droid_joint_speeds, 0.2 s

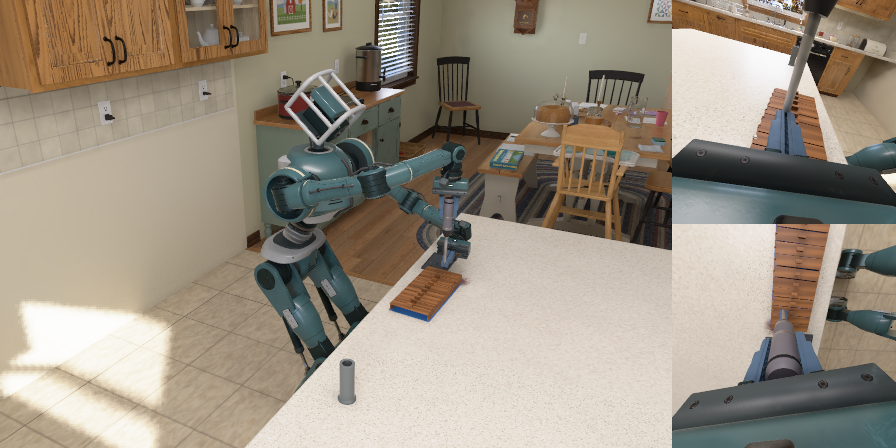R joints 107 0 -89 62 -76 99 136, 498 46 286, 0 0 -100, -96 -29 0, 33. L joints 38 35 -47 80 -53 59 -84, 498 56 100, 3 -98 -19, -100 -3 0, 2. Torso joints 342. Base. Camera 1035 -1652 985, -45 80 -39, 87 49 0

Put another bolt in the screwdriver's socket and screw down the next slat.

[0.00, 0.00, 0.00, 0.00, 0.00, 0.00, 0.00, 1.00, 0.00, 0.00, 0.00, 0.00, 0.00, 0.00, 0.00, 1.00, 0.000, 0.000, 0.000, 0.00]
